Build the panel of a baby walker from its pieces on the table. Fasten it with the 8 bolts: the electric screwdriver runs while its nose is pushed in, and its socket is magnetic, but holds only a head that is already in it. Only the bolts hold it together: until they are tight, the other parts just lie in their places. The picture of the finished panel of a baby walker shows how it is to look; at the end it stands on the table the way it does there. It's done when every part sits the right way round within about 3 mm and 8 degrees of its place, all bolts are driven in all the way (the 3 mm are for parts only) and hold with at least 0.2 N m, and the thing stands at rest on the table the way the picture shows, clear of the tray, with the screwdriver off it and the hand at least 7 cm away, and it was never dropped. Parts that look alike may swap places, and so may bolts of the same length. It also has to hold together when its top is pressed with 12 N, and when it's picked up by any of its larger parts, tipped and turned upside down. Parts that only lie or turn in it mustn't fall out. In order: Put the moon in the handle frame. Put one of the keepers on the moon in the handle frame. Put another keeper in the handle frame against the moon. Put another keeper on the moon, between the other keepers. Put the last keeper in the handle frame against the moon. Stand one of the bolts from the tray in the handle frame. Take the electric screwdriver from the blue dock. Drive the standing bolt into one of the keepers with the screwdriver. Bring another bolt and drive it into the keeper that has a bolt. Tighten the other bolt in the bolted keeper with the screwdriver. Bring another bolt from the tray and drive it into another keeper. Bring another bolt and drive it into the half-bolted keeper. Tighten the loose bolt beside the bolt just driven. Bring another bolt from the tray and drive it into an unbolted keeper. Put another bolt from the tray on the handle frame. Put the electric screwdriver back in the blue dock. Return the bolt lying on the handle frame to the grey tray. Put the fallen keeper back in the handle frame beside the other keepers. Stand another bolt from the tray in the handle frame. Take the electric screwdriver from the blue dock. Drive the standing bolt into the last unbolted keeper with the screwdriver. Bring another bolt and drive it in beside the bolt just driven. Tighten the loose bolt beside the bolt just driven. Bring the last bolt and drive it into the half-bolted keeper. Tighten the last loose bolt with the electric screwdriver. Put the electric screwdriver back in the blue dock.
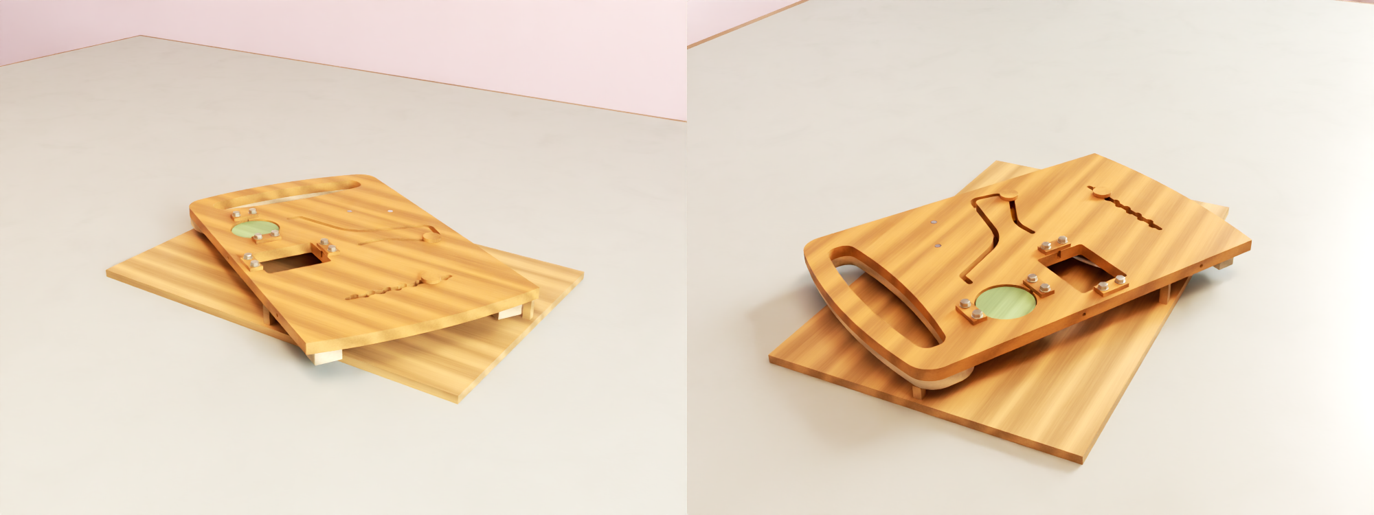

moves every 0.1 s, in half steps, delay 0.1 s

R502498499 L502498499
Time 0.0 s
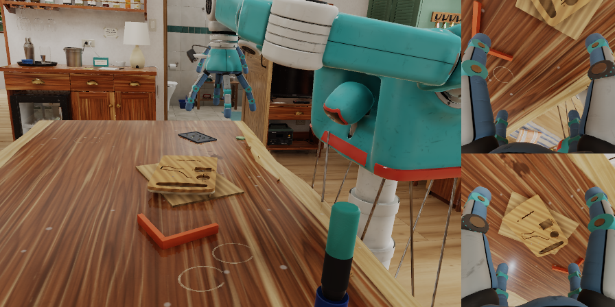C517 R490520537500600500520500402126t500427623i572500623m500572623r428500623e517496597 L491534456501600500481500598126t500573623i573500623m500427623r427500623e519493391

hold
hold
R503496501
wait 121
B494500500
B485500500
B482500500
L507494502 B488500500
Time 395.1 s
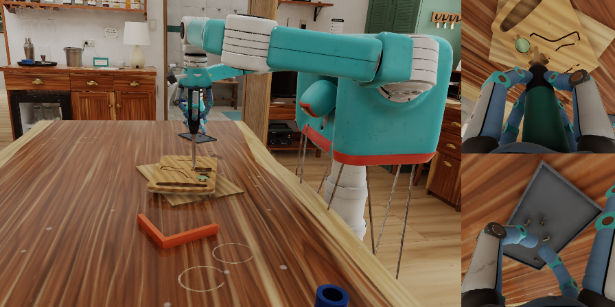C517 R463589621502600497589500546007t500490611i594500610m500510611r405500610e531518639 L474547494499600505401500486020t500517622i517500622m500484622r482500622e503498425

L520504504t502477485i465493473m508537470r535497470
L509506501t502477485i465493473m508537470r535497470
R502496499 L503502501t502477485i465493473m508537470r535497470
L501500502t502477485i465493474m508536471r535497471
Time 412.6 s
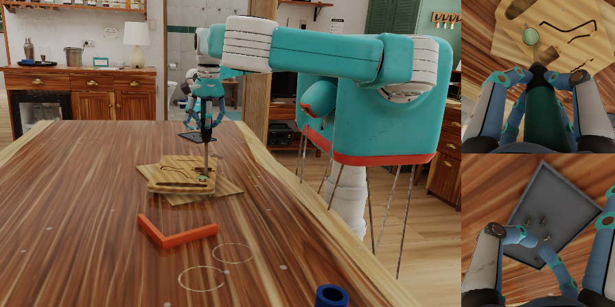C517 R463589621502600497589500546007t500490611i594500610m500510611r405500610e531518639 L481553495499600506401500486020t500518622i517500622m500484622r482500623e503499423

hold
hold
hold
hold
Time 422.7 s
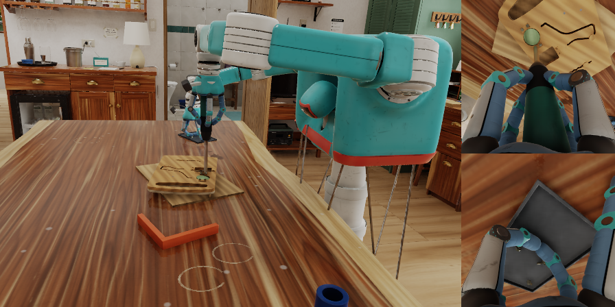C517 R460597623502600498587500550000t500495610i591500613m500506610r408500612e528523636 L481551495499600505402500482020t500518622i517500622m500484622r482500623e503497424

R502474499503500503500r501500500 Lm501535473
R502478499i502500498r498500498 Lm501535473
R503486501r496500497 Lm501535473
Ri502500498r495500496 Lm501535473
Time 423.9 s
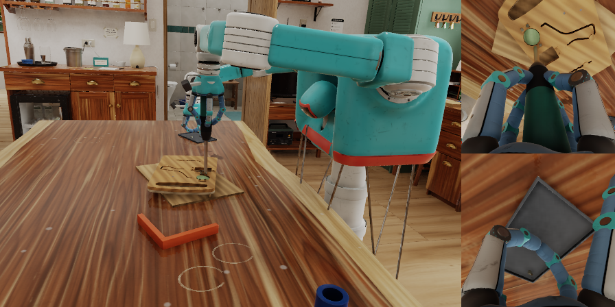C517 R461593623500600500587500550000t500495611i591500613m500506611r409500613e529521637 L481551495499600505402500482020t500518622i517500622m500484622r483500623e503497424

Li467501476m501535473
Li467501476m501535473
Li467501476m501535473r540501461
Li467501476m501535473
Li467501476m501535473
Li467501476m501535473
Li467501476m501535473
Li467501476m501535473
R501494496 L502490499500502500500i467501476m501535473
R502486487 L502476493500506500500i467501476m501535473
R504478473 L499466479500506500500i467501476m501535473
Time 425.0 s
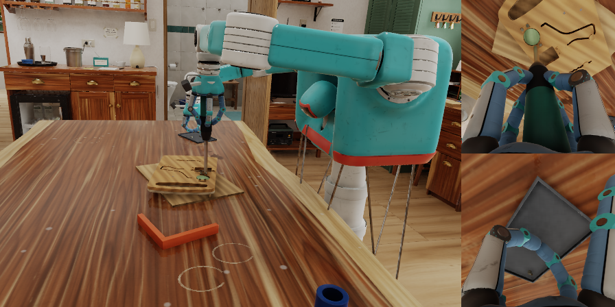C517 R461593623500600500587499550000t500495611i589500615m500506611r408500612e529521637 L481551495499600505402500482020t500518622i517500622m500484622r483500623e503497424

R504466461 L494470451500504500500i467501476m501535473
R505460450 L493480427500504500500i467501476m502535473
R503460446 L491488416i467501476m502535473
R503464444m500499499 L491488416i467501476m502535473
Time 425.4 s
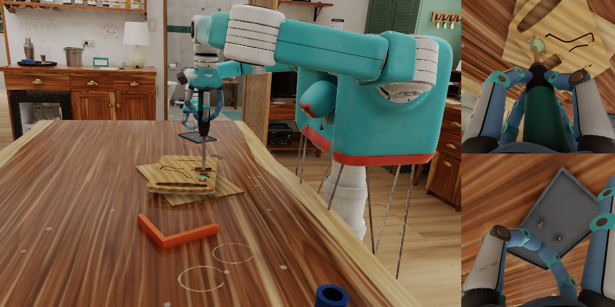C517 R461586613500600500587500550000t500495611i589500615m500506611r408500612e528518637 L479546483499600505401500486020t500518622i517500622m500484622r483500623e506495411

R504472442 L491486416i467501476m502535473
R505478439 L491486416i467501476m502535473
R504484436 L491488415i467501476m502535473
R504490436 L492488418i467501476m502535473
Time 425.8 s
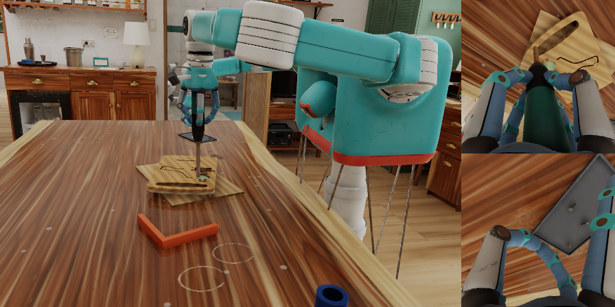C517 R462581600500600501587500550000t500495611i589500615m500506611r408500612e524519634 L477544464499600505401500486020t500518622i517500622m500484622r483500623e512495396

R506494435 L495490426i467501476m502535473
R506498435500502500500 L495492441i467501476m502535473
R503498434 L497492459i467501476m502535473r540501460
R503496434 L499494477i467501476m502535473
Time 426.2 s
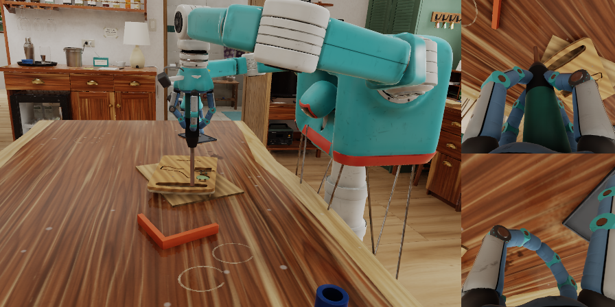C517 R462580588500600501587500549000t500495611i589500615m500506611r408500612e520521631 L476543450499600505401500486020t500518622i517500622m500484622r483500623e517495388

R505496433 L501494491i467501476m502535473r540501460
R506498435 Li467501476m502535473r540501460
R506496435 Li467501476m502535473r540501460
R506496435 Li467501476m502535473r540501460
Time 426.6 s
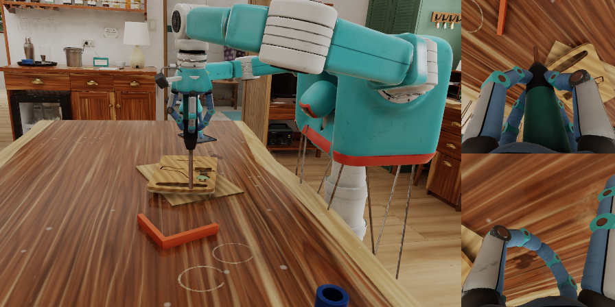C517 R463581573500600501587499549000t500495611i589500615m500506611r408500612e513525625 L475543447500600505401500486020t500518622i517500622m500484622r483500623e518495386

R505494433 Li467501476m502535473r540501460
R506498435 Lt500474484i467501476m502535473r540501460
R505498437 Li467501476m502535473r540501460
R504498436498502501500 Li467501476m502535473r540501460
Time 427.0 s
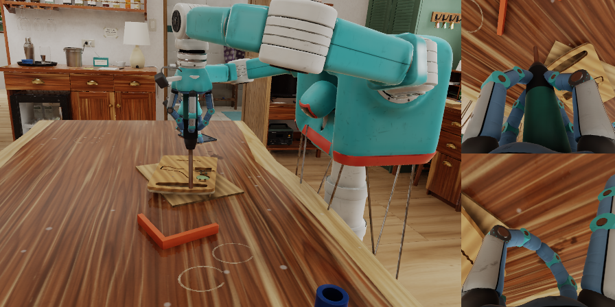C517 R464580558500600501587499549000t500495611i589500615m500506611r408500612e507528616 L475543447500600505401500486020t500518622i517500622m500484622r483500623e518495386

R506496435 Li467501476m502535473r540501460
R507496439 Li467501476m502535473r540501460
R505496437 Li467501476m502535473r540501460
R504496436 Li467501476m502535473r540501460
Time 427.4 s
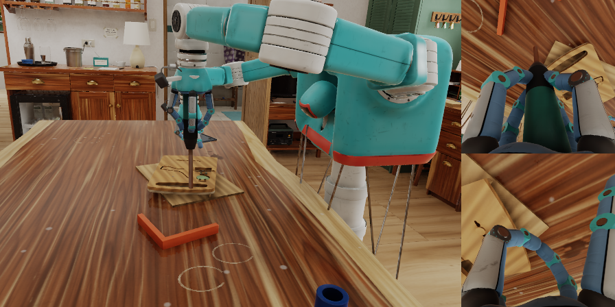C517 R464580543500600500588500548000t500495611i589500615m500506611r408500612e500530604 L475543447500600505401500486021t500518622i517500622m500484622r483500623e518495386

R505496433 Li467501476m502535473r540501460
R506498435 Li467501476m502535473r540501460
R504498436 Li467501476m502535473r540501460
R506498435 Li467501476m502535473
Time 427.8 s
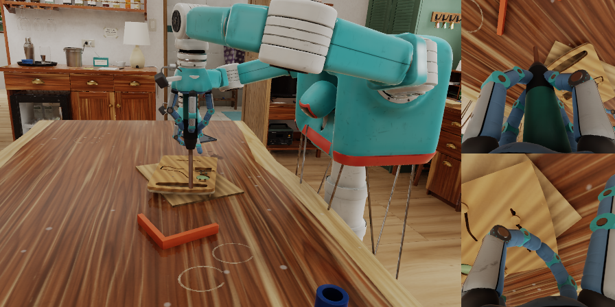C517 R465580528500600500588500548000t500495611i589500614m500506611r408500612e495532592 L475543447500600505401500486021t500518622i517500622m500484622r483500623e518495386

R505498433 Li467501476m502535473
R503500434 Li467501476m502535473
R503504434 Li467501476m502535473
R504508436 Li467501476m502535473
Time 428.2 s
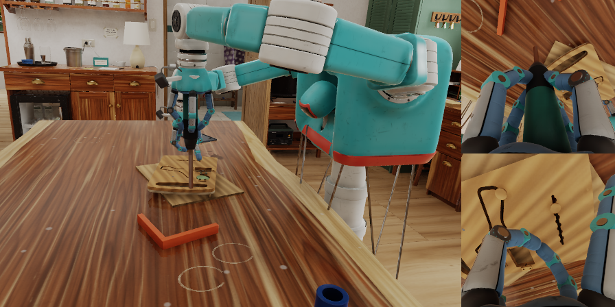C517 R465581515500600500587500548000t500495611i589500614m500506611r408500612e493532582 L475543447500600505401500486021t500518622i517500622m500484622r483500623e518495386

R504512442 Li467501476m502535473
R504514448500502500500 Li467501476m502535473
R504512454 Li467501476m502535473r540501459
R504510461 Li467501476m502535473r540501459
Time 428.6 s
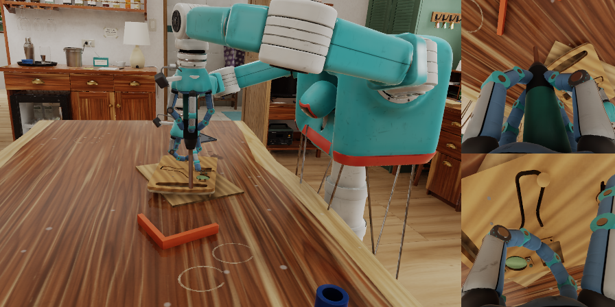C517 R466584501501600500588499548000t500495611i589500614m500506611r408500612e492533567 L475543447500600505401500486021t500518622i517500622m500484622r483500623e518495386

R503506470 Li467501476m502535473r540501459
R503504478 Li467501476m502535473r540501459
R502502487 Li467501476m502535473r540501459
R501500491 Lt501474483i467501477m502535473r540501459
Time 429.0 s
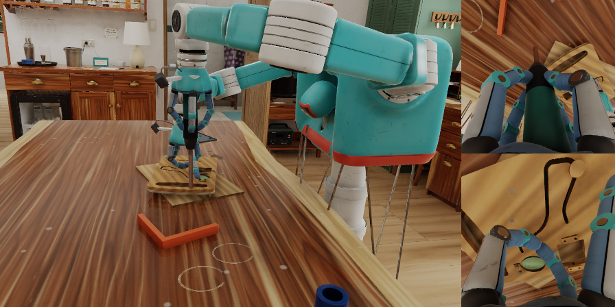C517 R466586495500600500588499548000t500495611i589500614m500506611r408500612e492533562 L475543447500600505401500486021t500518622i517500622m500484622r483500622e518495386

Li467501477m502535473r540501459
Li467501476m502535473r540501459
Li467501476m502535473r540501459
Li467501476m502535473r540501459
Li467501476m502535473r540501459
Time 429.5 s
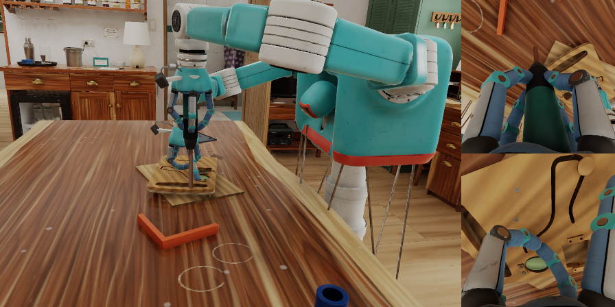C517 R466587494500600500588500548000t500495611i590500614m500506611r408500612e493533561 L475543447500600505401500486021t500518622i517500622m500484622r483500622e518495386

Li467501476m502535473r540501459
Li467501476m502535473r540501459
Lt501474483i467501476m502535473r540501459
Lt501474483i467501477m502535473r540501459
Lt501474483i467501477m503535473r540501459
Lt501474483i467501477m503535474r540501459
Lt501474483i467501477m503535474r540501459
Lt501474483i467501477m503535474r540501459
Rt500501499 Lt501474483i467501477m503535473r540501459
Lt501474483i467501477m503535474r540501459
R502498499m500499500 Lt501474483i467501477m503535474r540501459
R502502499r499500499 Lt501474483i467501477m503535474r540501459
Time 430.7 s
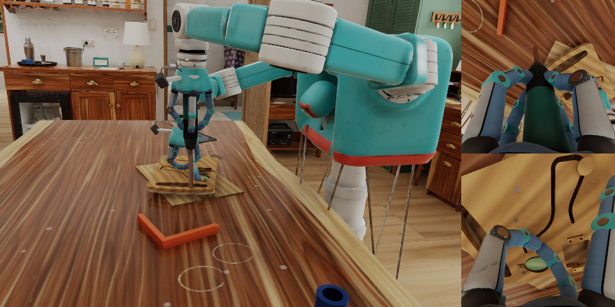C517 R466587494500600500588500548000t500495610i590500614m500506611r408500612e493533561 L475543447500600505401500486021t500518622i517500622m500484622r483500622e518495386

R500506500i503500497 Lt501474483i467501477m503535474r540501459
R502508499 Lt501474483i467501477m503535474r540501459
R502506499i504500497r498500498 Lt501474483i467501477m503535474r540501459
R503504501 Lt501474483i467501477m503535474r540501459
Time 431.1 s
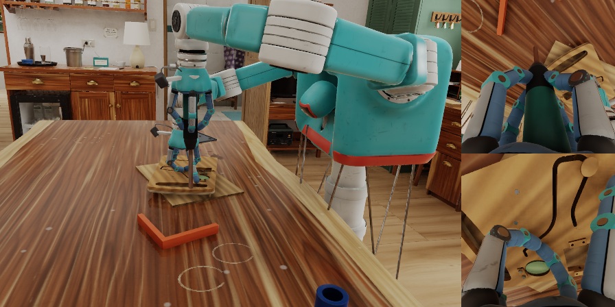C517 R466589493500600500588500548000t500495611i590500614m500506611r409500613e493534561 L475543447500600505401500486021t500518622i517500622m500484622r483500622e518495386

R504502501 Lt501474483i467501477m503535474r540501459
Lt501474483i467501477m503535474r540501459
Lt501474483i467501477m503535474r540501459
Ri501500499r496500497 Lt501474483i467501477m503535474r540501459
Lt501474483i467501477m503535474r540501459
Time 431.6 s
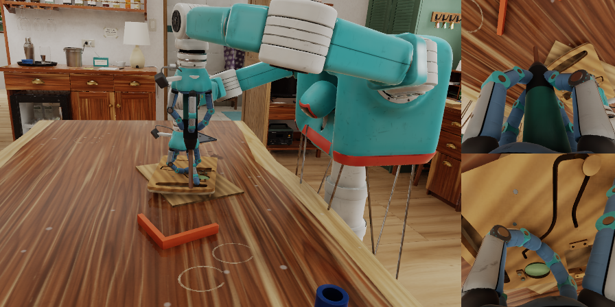C517 R466589494500600500588500548000t500495611i594500611m500506611r410500614e493534561 L475543447500600505401500486021t500518622i517500622m500484622r483500622e518495386

Lt501474483i467501477m503535474r540501459
Lt501474483i467501477m503535474r540501459
Lt501474483i467501477m503535474r540501459
Lt501474483i467501477m503535474r540501459
Lt501474483i467501477m503535474r540501459
Rt500501500 Lt501474483i467501477m503535474r540501459
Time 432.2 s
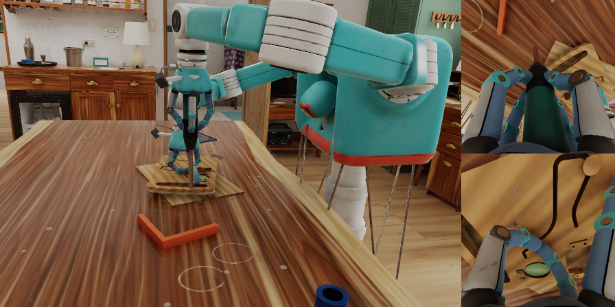C517 R466589494500600500588500548000t500495611i593500612m500506611r406500611e493534561 L475543447500600505401500486021t500518622i517500622m500484622r483500622e518495386

Rt500501500i501500499 Lt501474483i467501477m503535474r540501459
Rt500500499m500499500 Lt501474483i467501477m503535474r540501459
Rt500499500i501500500m500501500 Lt501474483i467501477m503535474r540501459
Rt500497500m500503500 Lt501474483i467501477m503535474r540501459
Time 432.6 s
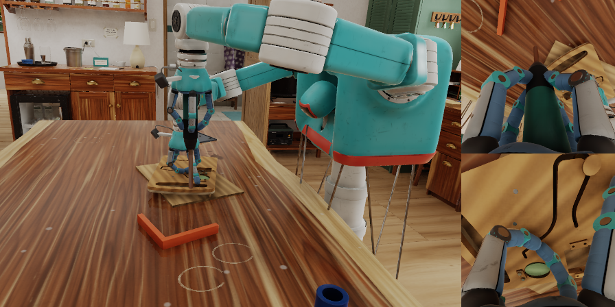C517 R466589494500600500588500548000t500495611i592500613m500506611r406500611e493534561 L475543447500600505401500486021t500518622i517500622m500484622r483500622e518495386

Ri501500499 Lt501474483i467501477m503535474r540501459
Ri502500498m500502500r499500499 Lt501474483i467501477m503535474r540501459
Rt500499500i503500498 Lt501474483i467501477m503535474r540501459
Ri503500497r498500498 Lt501474483i467501477m503534474r540501459
Lt501474483i467501477m503534474r540501459
Rr497500497 Lt501474483i467501477m503534474r540501459
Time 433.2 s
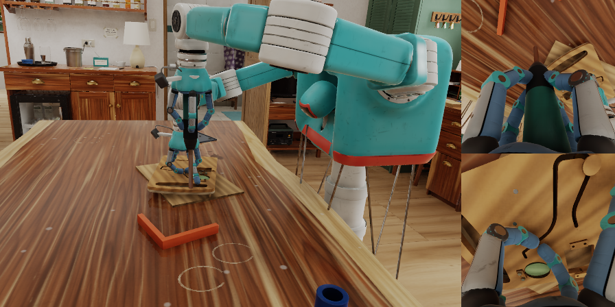C517 R466589494500600500588500548003t500492611i595500610m500509611r406500611e493534561 L475543447500600505401500486021t500518622i517500622m500484622r483500622e518495386

Ri501500499 Lt501474483i467501477m503534474r540501459
Rr497500497 Lt501474483i467501477m503534474r540501459
Rr498500498 Lt501474483i467501477m503534474r540501459
Lt501474483i467501477m503534474r540501459
Lt501474483i467501477m503534474r540501459
Rr498500498 Lt501474483i467501477m503534474r540501459
Lt501474483i467501477m503534474r540501459
Lt501474483i467501477m503534474r540501459
Rr498500498 Lt501474483i467501477m503534474r540501459
Lt501474483i467501477m503534474r540501459
Rr498500498 Lt501474483i467501477m503534474r540501459
Rr496500496 Lt501474483i467501477m503534474r540501459
Lt501474483i467501477m503534474r540501459
Lt501474483i467501477m503534474r540501459
Lt501474483i467501476m503534474r540501459
Lt501474483i467501476m503534474r540501459
Lt501474483i467501476m503534474r540501459
Lt501474483i467501477m503534475r540501459
Lt501474483i467501477m503534475r540501459
Lt501474483i467501477m503534475
Lt501474483i467501477m503534475
Lt501474483i467501477m503534475
Lt501474483i467501477m503534475
Lt501474483i467501477m503534475
Lt501474483i467501477m503534475
Lt501474483i467501477m503534475
Lt501474483i467501477m503534475
Lt501474483i467501477m503534475r539501460
Lt501474483i467501477m503534475r539501460
Lt501474483i467501477m503534475r539501460
Lt501474483i467501477m503534475r539501460
Lt501474483i467501477m503534475r539501460
Lt501474483i467501477m503534475r539501460
Lt501474483i467501477m503534475r539501460
Rt500499500m500501500 Lt501474483i467501477m503534475r539501460
R502486506t500498500m500502500 L500494513t501474483i467501477m504534475r539501460
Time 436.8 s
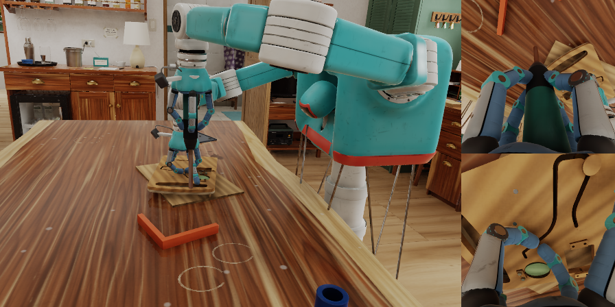C517 R466589494500600500588500548003t500492611i596500609m500509611r408500612e493534561 L475543447500600505401500486021t500518622i517500622m500484622r483500622e518495386

R502468514 L497494530t501474483i467501477m504534475r539501460
R501460542500502500500 L493494555t501474483i467501477m504534475r539501460
R502464577500506500500 L490494577t501474483i467501477m504534475r539501460
R502476601500508500500e505504597 L488494590t501474483i467501477m504534475r539501460
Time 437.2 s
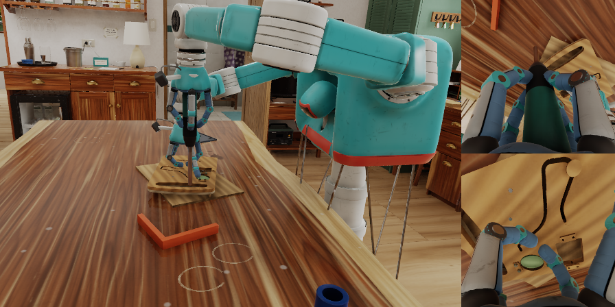C517 R466584498500600500588500547007t500490611i596500609m500510611r408500612e492532565 L474543453500600505401500486021t500518622i517500622m500484622r483500622e515495391

R503482606500508500500 L486494593t501474483i467501477m504534475r539501460
R505488604500508500500 L488498590t501474483i467501477m504534475r539501460
R506492601500508500500 L488500590t501474483i467501477m504534475r539501460
R507496603499510498500 L490502585t501474483i467501477m504534475r539501460
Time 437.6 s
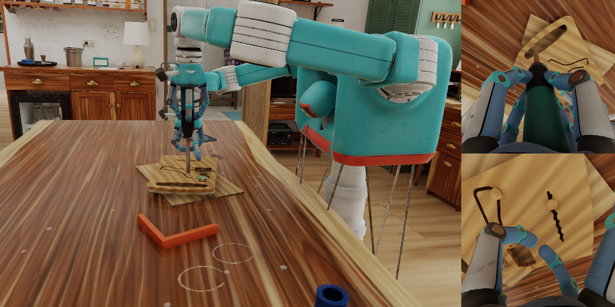C517 R467581520500600500591500542007t500490611i596500609m500510611r408500612e494532587 L471543473500600505401501486021t500518622i517500622m500484622r483500622e507494408

R508500601499510498500 L493504576t501474483i467501476m504534475r539501460
R507500599500510500500 L495504556t501474483i467501476m504534475r539501460
R506498601500510500500 L499502536t501474483i467501476m504534475r539501460
R504496602500510500500 L502498518t501474483i467501476m504534475r539501460
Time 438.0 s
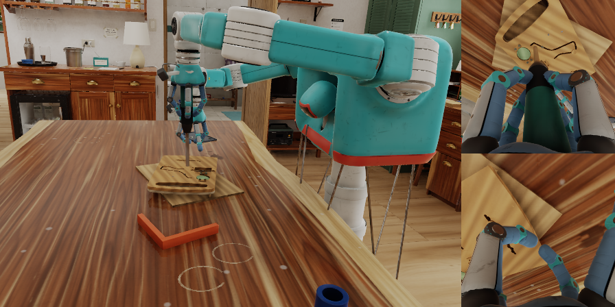C517 R468581543500600499594500535007t500490611i596500609m500510611r408500612e502531607 L469545490500600505401500486021t500518622i517500622m500483622r483500622e504495424

R503496604500510500500 Lt501474483i466501476m504534475r539501460
R502496602499508498500 Lt501474483i466501476m504534475r539501460
R504496602499508498500 L502496499t501474483i466501476m504534475r539501460
R502496602500510500500 Lt501474483i466501476m504534475r539501460
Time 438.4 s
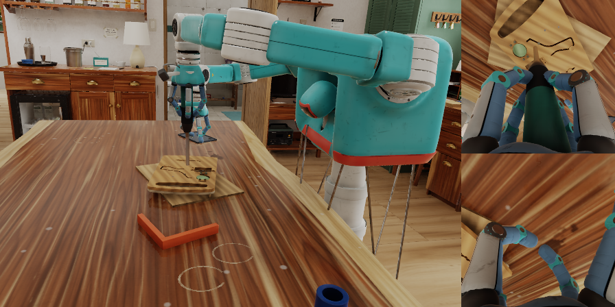C517 R468581565500600499596500528007t500490611i596500609m500510611r408500612e512527623 L468545492500600505401500486021t500518622i517500622m500483622r483500622e503495426

R503496604500510500500 Lt501474483i466501476m504534475r539501460
R503498604500510500500 Lt501474483i466501476m504534475r539501460
R502498607498510501500 Lt501474483i466501476m504534475r539501460
R503506606498508501500 Lt501474483i466501476m504534475r539501460
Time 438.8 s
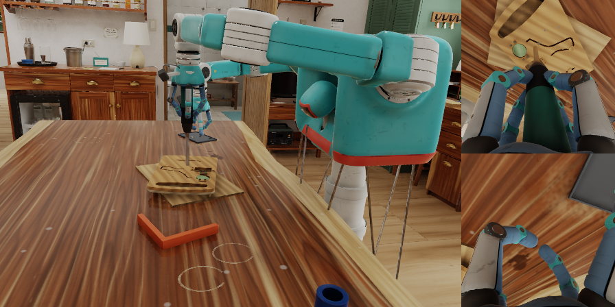C517 R469580588501600498598500521007t500490611i596500609m500510611r408500612e524520634 L468545492500600505401500486021t500518622i517500622m500483622r483500622e503495426

R506520601500506500500 Lt501474483i466501476m504534475r539501460
R506528589500506500500 Lt501474483i466501476m504534475r539501460
R504530577500506500500 Lt501474483i466501476m504534475r539501460
R502524556 Lt501474483i466501476m504534475r539501460
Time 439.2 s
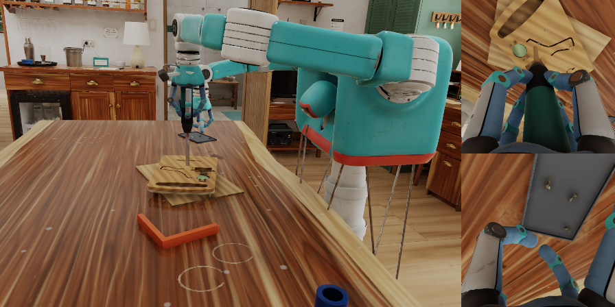C517 R469585610501600497599500515007t500490611i596500609m500510611r408500612e534516640 L468545492500600505401500486021t500518622i517500622m500483622r483500622e503496426

R504516537 Lt501474483i466501476m504534475r539501460
R504506520 Lt501474483i466501476m504534475r539501460
R503498508 Lt501474483i466501476m504534475r539501460
Lt501474482i466501476m504534475r539501460
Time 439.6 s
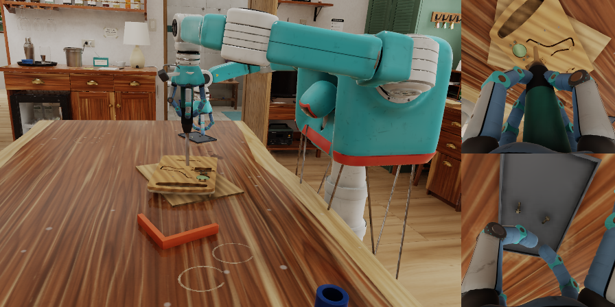C517 R470589619501600497599500514007t500490611i596500609m500510611r408500612e536516641 L468545492500600505401500486021t500518622i517500622m500483622r483500622e503496426

Lt501474482i466501476m504534475r539501460
R502496499 Lt501474483i466501476m504534475
Lt501474483i466501476m504534475r539501460
Lt501474483i466501476m504534475r539501460
Lt501474483i466501476m504534475r539501461
Lt501474483i466501476m504534475r539501461
Lt501474483i466501476m504534475r539501461
Lt501474483i466501476m504534475r539501461
Lt501474483i466501476m504534475r539501461
Lt501474483i466501476m504534475r539501461
Lt501474483i466501476m504534475r539501461
Lt501474483i466501476m504534475r539501461
Lt501474483i466501476m504534475r539501461
Lt501474483i466501476m504534475r539501461
Lt501474483i466501476m504534475r539501461
Lt501474483i466501476m504534475r539501461
Lt501474483i466501476m504534475r539501461
Lt501474483i466501476m504534475r539501461
Lt501474483i466501476m504534475r539501461
Lt501474483i466501476m504534475r539501461
Lt501474483i466501476m504534475r539501461
Lt501474483i466501476m504534475r539501461
Lt501474483i466501476m504534475r539501461
Lt501474483i466501476m504534475r539501461
Lt501474483i466501476m504534475r539501461
Lt501474483i466501476m504534475r539501461
Lt501474483i466501476m504534475r539501461
Lt501474483i466501475m504534475r539501461
Lt501474483i466501475m504534475r539501461
Lt501474483i466501475m504534475r539501461
Lt501474483i466501475m504534475r539501461
Lt501474483i466501475m504534475r539501461
Lt501474483i466501475m504534475r539501461
Lt501474483i466501475m504534475r539501461
Lt501474483i466501475m504534475r539501461
Lt501474483i466501475m504534475r539501461
Lt501474483i466501475m504534475r539501461
L500498500501500502500t501474483i466501475m504534475r539501461
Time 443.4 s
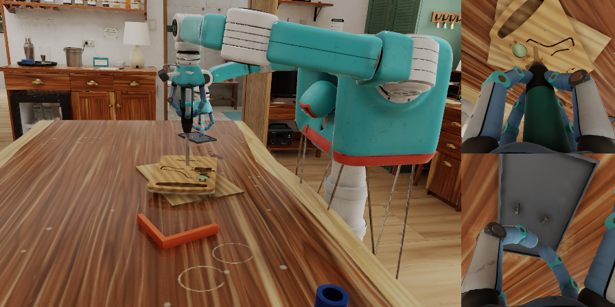C517 R470589619501600497599500514007t500490611i596500609m500510611r408500612e536516641 L468545492500600505401500486021t500518622i517500622m500483622r483500622e503496426

L498504501t501474483i466501475m504534475r539501461
L496512501503500501500t501474483i466501475m504534475r539501461
L496516501503500503500t501474482i466501475m505534475r539501461
L498516501t501474482i466501475m505534475r539501461
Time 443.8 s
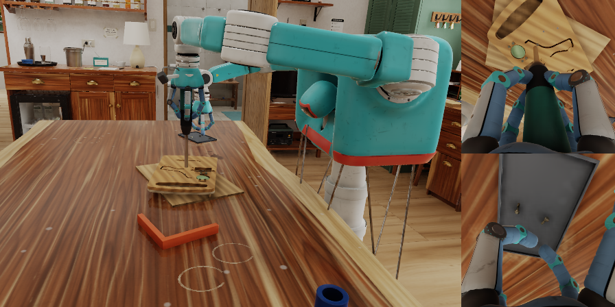C517 R470589619501600497599500514007t500490611i596500609m500510611r408500612e536516641 L468547492499600506401500486021t500518622i517500622m500483622r483500622e503497426

L499512498t501474483i466501475m505534475r539501461
L500508500t501474483i466501475m505534475r539501461
L500504500t501474483i466501475m505534475r539501461
L502500499t501474483i466501475m505534475r539501461
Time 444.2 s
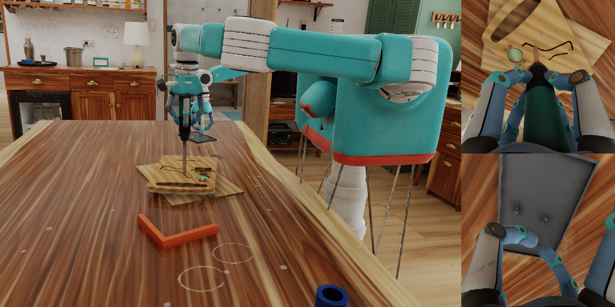C517 R470589619501600497599500514007t500490611i596500609m500510611r408500612e536516641 L467552492498600506401499486021t500518622i517500622m500483622r483500622e503499426

L502500499t501474483i466501475m505534475r539501461
L504502501t501474482i466501475m505534475r539501461
L504506501t501474482i466501475m505534475r539501461
L502506499t501474482i466501475m505534475r539501461
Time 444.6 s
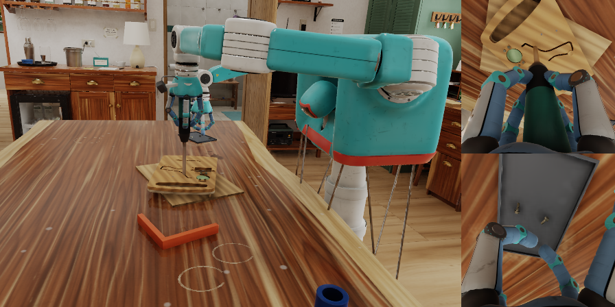C517 R470589619501600497599500514007t500490611i596500609m500510611r408500612e536516641 L467552492497600507401498486020t500518622i517500622m500483622r483500622e503500425

L502506499t501474483i466501476m505534476r539501462
L502506499t501474483i466501475m505534475r539501462
Lt501474483i466501475m505534475r539501462
Lt501474483i466501475m505534475r539501462
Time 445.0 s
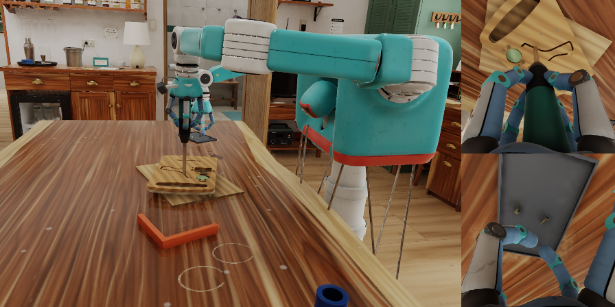C517 R470589619501600497599500514007t500490611i596500609m500510611r408500612e536516641 L467553493497600507401498486020t500518622i517500622m500483622r483500622e503500425

Lt501474483i465501475m505534475r539501462
Lt501474483i465501475m505534475r539501462
Lt501474483i466501475m505534475r539501462
Lt501474483i466501475m505534475r539501462
Lt501474483i465501475m505534475r539501462
Lt501474483i465501475m505534475r539501462
Lt501474483i466501475m505534475r539501462
Lt501474483i466501475m505534475r539501462
Lt501474483i465501475m505534475r539501462
L502492499t501474483i465501475m505534475r539501462
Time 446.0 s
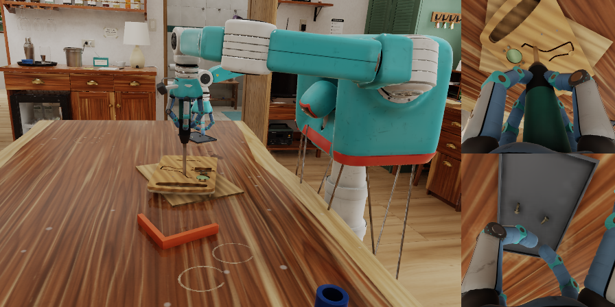C517 R470589619501600497599500514007t500490611i596500609m500510611r408500612e536516641 L467553492497600507401498486020t500518622i517500622m500483622r483500622e503500425

L503478501t501474483i466501475m505534475r539501462
L506466511t501474483i465501475m505534475r539501462
L509458522t501474483i465501475m505534475
L514470537t501474483i465501475m505534475
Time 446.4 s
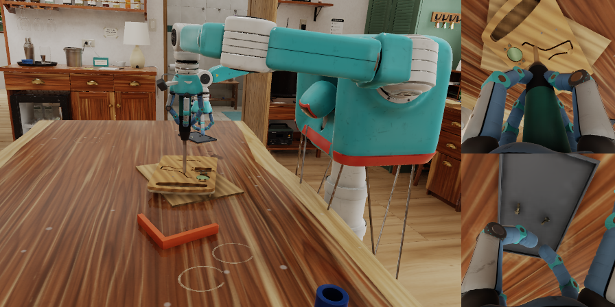C517 R470589619501600497599500514007t500490611i596500609m500510611r408500612e536516641 L467550493498600506401499486020t500518622i517500622m500483622r483500622e503498426

L518484549t501474483i465501475m505534475
L518494549t501474483i465501475m505534475
L517496545t501474483i465501475m505534475
L511500528t501474483i465501475m505534475
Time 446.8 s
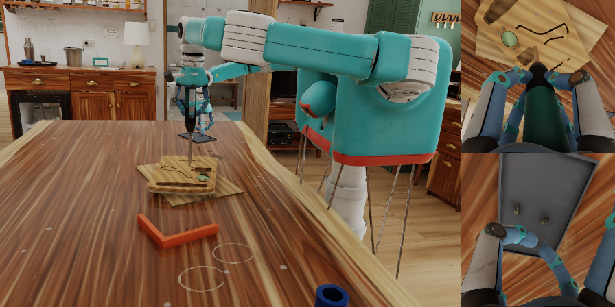C517 R470589619501600497599500514007t500490611i596500609m500510611r408500612e536516641 L470547503498600506401499486020t500518622i517500622m500483622r483500622e503496434

L506504511t501474483i465501474m505534475r538501462
L503504501t501474483i465501474m505534475r538501462
L503502501t501474483i465501474m505534475r538501462
L503500501t501474483i465501474m505534475r538501462
